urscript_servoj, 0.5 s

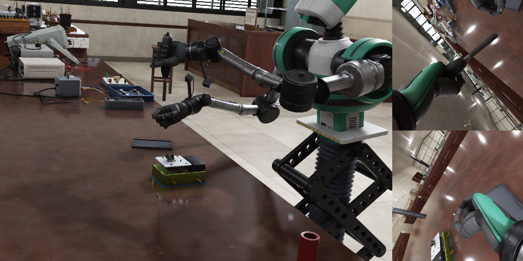R joints 6 31 -3 111 51 -30 80, 579 -192 126, 49 86 -10, 81 -50 -30, 0, tips 18 40 106, 19 53 107, 6 44 68, -10 41 60, -21 41 54. L joints 87 13 -73 88 25 -38 -42, 654 -154 333, 99 -9 -11, 10 98 16, 0, tips 35 -64 103, 20 -39 66, 5 -38 66, -9 -34 62, -22 -32 59. Torso joints 211. Base. Camera 1105 1400 540, -37 -89 -26, -93 36 8
servoj([0.1085, 0.5337, -0.0592, 1.9343, 0.8936, -0.5177, 1.4048]) # right
rq_move(255) # right
set_thumb([0.018, 0.040, 0.106]) # right
set_index([0.019, 0.053, 0.107]) # right
set_middle([0.006, 0.044, 0.068]) # right
set_ring([-0.010, 0.041, 0.060]) # right
set_little([-0.021, 0.041, 0.054]) # right
servoj([1.5249, 0.2235, -1.2728, 1.5314, 0.4346, -0.6554, -0.7357]) # left
rq_move(255) # left
set_thumb([0.035, -0.064, 0.103]) # left
set_index([0.020, -0.039, 0.066]) # left
set_middle([0.005, -0.038, 0.066]) # left
set_ring([-0.009, -0.034, 0.062]) # left
set_little([-0.022, -0.032, 0.059]) # left
set_torso([0.211])
set_base([0.000, 0.000, 0.0000])

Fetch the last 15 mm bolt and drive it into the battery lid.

servoj([0.2004, 0.5508, -0.1027, 1.7196, 1.8233, -0.4690, 0.5117]) # right
set_thumb([0.017, 0.042, 0.105]) # right
set_index([0.020, 0.051, 0.107]) # right
servoj([1.5294, 0.2242, -1.2719, 1.5326, 0.4458, -0.6600, -0.7372]) # left
set_thumb([0.034, -0.065, 0.102]) # left
set_index([0.020, -0.045, 0.058]) # left
set_middle([0.005, -0.046, 0.060]) # left
set_ring([-0.011, -0.042, 0.054]) # left
set_little([-0.022, -0.042, 0.047]) # left
